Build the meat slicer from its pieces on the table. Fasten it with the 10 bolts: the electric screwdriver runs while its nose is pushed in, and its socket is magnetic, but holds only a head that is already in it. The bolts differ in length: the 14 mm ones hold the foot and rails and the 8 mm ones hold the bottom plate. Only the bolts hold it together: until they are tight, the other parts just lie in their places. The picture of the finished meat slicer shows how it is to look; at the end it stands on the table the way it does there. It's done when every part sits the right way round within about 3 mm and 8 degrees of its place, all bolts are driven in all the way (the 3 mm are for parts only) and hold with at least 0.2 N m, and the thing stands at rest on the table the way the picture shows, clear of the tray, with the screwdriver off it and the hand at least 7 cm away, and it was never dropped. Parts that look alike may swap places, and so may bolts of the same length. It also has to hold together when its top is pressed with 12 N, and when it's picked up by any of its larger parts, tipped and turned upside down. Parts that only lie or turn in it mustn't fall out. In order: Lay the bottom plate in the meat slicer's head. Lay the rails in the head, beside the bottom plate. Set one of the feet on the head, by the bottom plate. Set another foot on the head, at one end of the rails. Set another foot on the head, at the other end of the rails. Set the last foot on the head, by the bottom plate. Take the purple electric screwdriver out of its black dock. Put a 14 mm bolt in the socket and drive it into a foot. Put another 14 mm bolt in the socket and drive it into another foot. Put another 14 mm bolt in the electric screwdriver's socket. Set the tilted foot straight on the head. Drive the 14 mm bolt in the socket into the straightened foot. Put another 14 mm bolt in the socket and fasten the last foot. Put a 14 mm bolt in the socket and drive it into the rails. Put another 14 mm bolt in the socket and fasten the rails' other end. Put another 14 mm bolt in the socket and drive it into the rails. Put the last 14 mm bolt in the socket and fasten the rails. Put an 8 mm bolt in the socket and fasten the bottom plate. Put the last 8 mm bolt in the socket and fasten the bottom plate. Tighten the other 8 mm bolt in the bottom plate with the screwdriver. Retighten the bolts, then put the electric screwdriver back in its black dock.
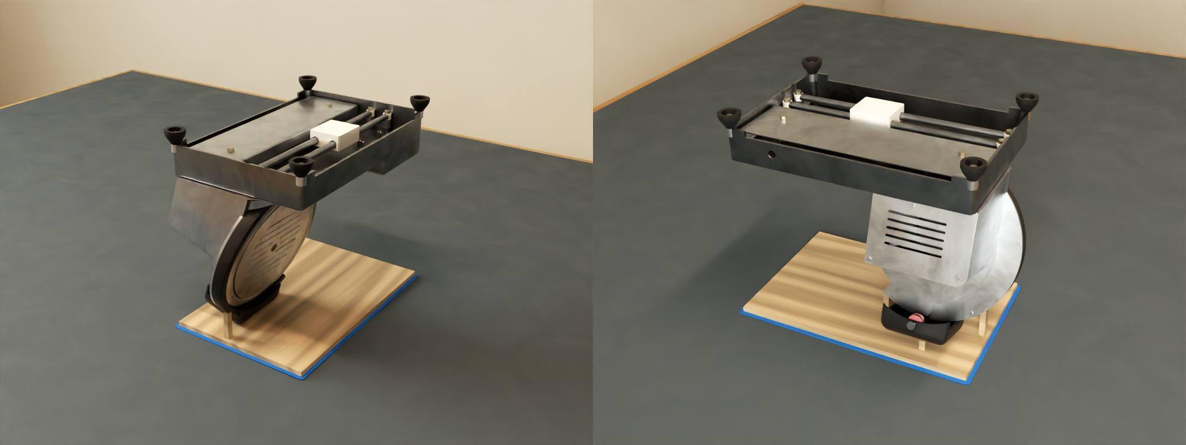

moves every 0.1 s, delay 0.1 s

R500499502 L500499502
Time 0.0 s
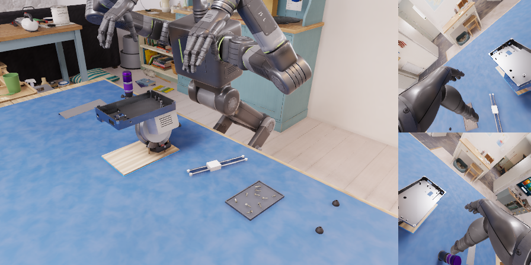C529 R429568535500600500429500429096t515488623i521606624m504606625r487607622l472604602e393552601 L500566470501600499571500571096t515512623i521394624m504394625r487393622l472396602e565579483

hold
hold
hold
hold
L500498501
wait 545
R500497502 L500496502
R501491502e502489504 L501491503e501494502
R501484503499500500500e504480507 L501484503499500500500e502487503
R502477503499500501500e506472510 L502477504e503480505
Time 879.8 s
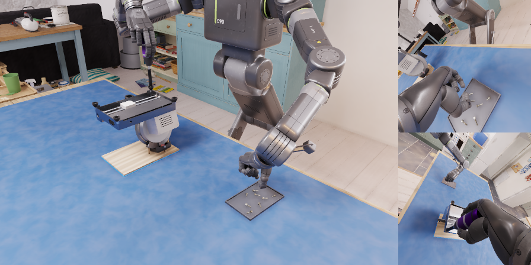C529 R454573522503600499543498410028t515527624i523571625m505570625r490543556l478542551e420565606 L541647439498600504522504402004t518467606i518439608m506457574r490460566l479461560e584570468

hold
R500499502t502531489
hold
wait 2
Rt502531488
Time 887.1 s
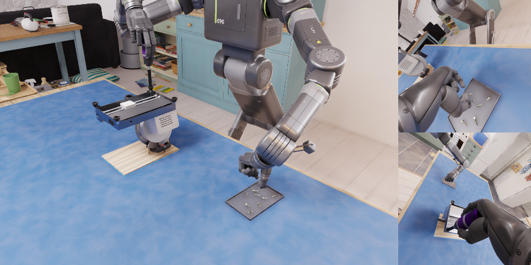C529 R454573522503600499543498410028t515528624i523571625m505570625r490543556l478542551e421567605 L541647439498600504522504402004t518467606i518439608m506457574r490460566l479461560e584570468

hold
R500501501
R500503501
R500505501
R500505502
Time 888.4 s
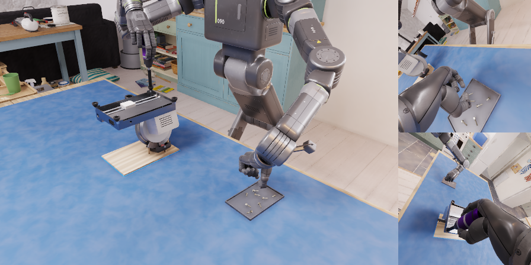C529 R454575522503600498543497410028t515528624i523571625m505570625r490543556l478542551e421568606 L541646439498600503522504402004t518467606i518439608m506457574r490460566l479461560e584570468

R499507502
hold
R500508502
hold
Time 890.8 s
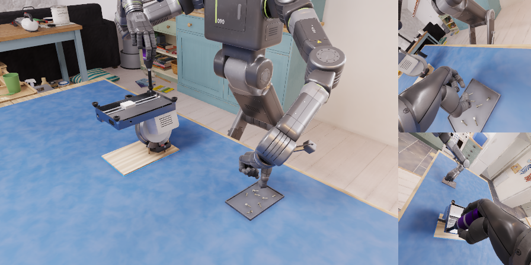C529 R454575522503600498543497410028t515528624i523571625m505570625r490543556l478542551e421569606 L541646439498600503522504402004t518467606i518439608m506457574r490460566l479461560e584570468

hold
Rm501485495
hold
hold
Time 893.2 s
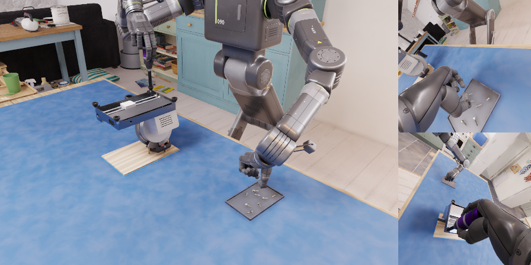C529 R454576522502600497543497410028t516527624i523571624m506570624r490543556l478542551e422570606 L541646439498600503522504402004t518467606i518439608m506457574r490460566l479461560e584570468

hold
hold
Rm500485495
hold
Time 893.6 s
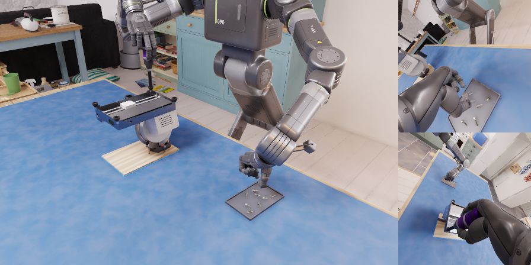C529 R454576522502600497543497410028t516528624i524571625m506570624r490543556l478542551e422570606 L541646439498600503522504402004t518467606i518439608m506457574r490460566l479461560e584570468

hold
hold
Rt503532488
hold
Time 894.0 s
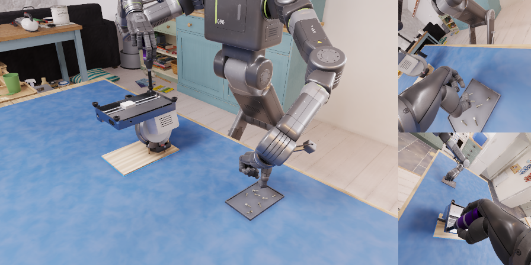C529 R454576522502600497543497410028t516528624i524571625m506570624r490543556l478542551e422570606 L541646439498600503522504402004t518467606i518439608m506457574r490460566l479461560e584570468

Ri497485496
Rt503530488m500486495
Rt502522493i498490498m500490497
Rt501516496i499493499m500493498r499501499
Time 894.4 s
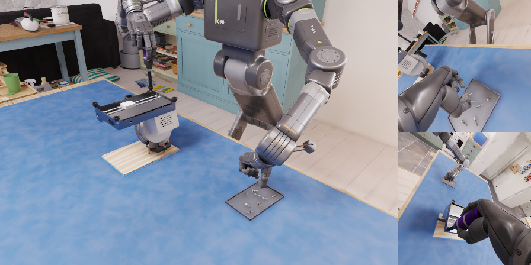C529 R454576522502600497543497410028t516527624i523571625m506570624r490543556l478542551e422570606 L541646439498600503522504402004t518467606i518439608m506457574r490460566l479461560e584570468

R500507502501500499500t501511497i499495499m500495499
Rt500509498i499497500m500496499
Rt500507499i500498500m501497500
R500507502502500499500t500506499m501498500r500500501
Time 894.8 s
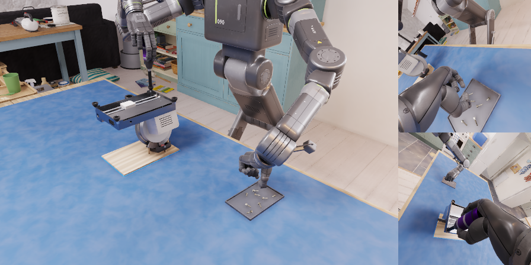C529 R454576522503600497543496410029t516526624i523571625m506570625r489543555l478542551e422570606 L541646439498600503522504402004t518467606i518439608m506457574r490460566l479461560e584570468

Rt500505499i500498500r500499502l501500501
Rt501504499i499499500m500499500l501499502
Rr500499502l501499503
Rt501504500r500499502
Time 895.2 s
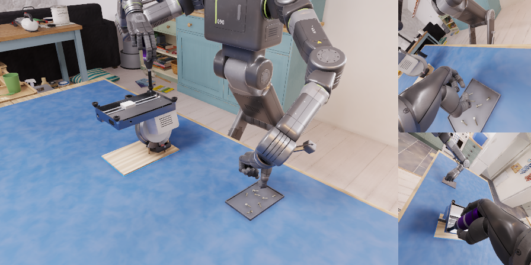C529 R454576521503600498543497410031t516526624i524572625m506571625r490543557l478541552e422570606 L541646439498600503522504402004t518467606i518439608m506457574r490460566l479461560e584570468

Rt501503500i500499500r500499503l500499502
hold
Rl500499502
Rr500500501
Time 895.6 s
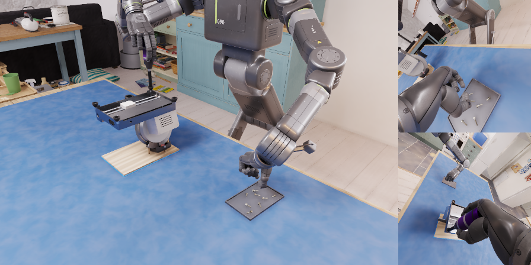C529 R454576521503600498543497410031t516525624i523572625m506571625r490541560l478540554e422570606 L541646439498600503522504402004t518467606i518439608m506457574r490460566l479461560e584570468

hold
Rt501512498i500495499m500495499
Rt502523493i499489498m500489497l501501499
Rt504533487i498484496m500484494r500501498l501501498
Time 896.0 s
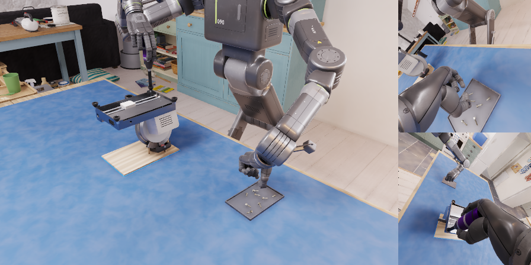C529 R454576521503600498543497410031t516526624i523572625m506571625r490541561l478539556e422570606 L541646439498600503522504402004t518467606i518439608m506457574r490460566l479461560e584570468

Rr500501497
Rt504533487i498484496m500484494l500500498
Rr500501497l500500498
hold
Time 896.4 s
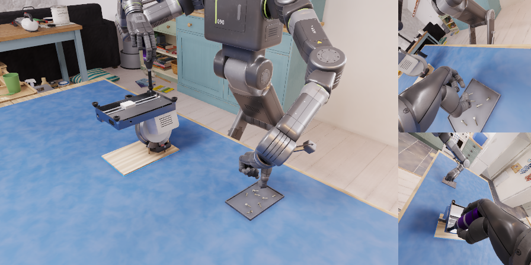C529 R454576522503600498543497410028t517527624i523571625m506570625r490542559l479540554e422570606 L541646439498600503522504402004t518467606i518439608m506457574r490460566l479461560e584570468

Rr500501498l500501498
hold
Rl500501499
Rr500500499
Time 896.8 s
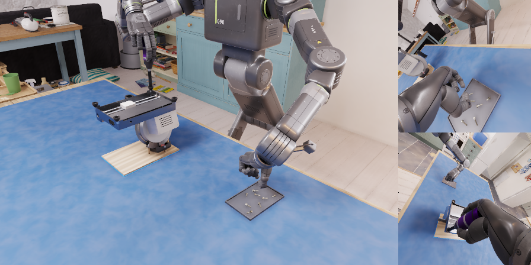C529 R454576522503600498543497410028t517527624i523571625m506570625r490543556l478541551e422570606 L541646439498600503522504402004t518467606i518439608m506457574r490460566l479461560e584570468

hold
hold
hold
hold
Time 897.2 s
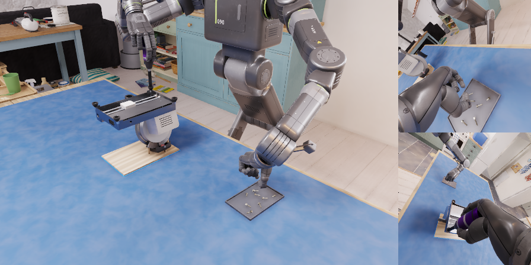C529 R454576522503600498543497410028t517527624i523571625m506570625r490543556l478542551e422570606 L541646439498600503522504402004t518467606i518439608m506457574r490460566l479461560e584570468

hold
hold
hold
hold
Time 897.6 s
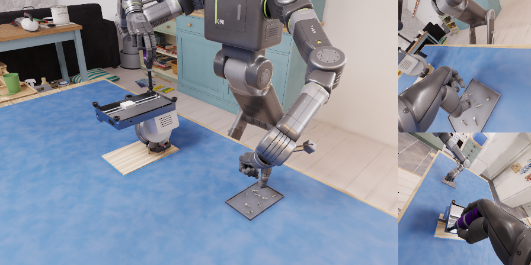C529 R454576522503600498543497410028t517527624i523571625m506570625r490543556l478542551e422570606 L541646439498600503522504402004t518467606i518439608m506457574r490460566l479461560e584570468

hold
hold
hold
hold
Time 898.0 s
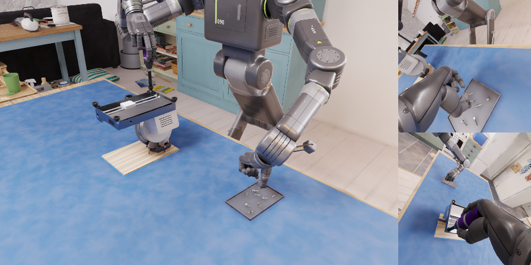C529 R454576522503600498543497410028t517527624i523571625m506570625r490543556l478542551e422570606 L541646439498600503522504402004t518467606i518439608m506457574r490460566l479461560e584570468

R500504502
R500502502
R500499502
R500494502
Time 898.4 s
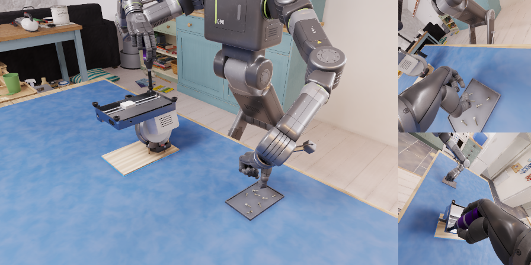C529 R454576521503600499543497410028t517527624i523571625m506570625r490543556l478542551e422570605 L541647439498600503522504402004t518467606i518439608m506457574r490460566l479461560e584570468

R500488502
R501484503i499483495
R501480503t503532487
R501484503i498483495
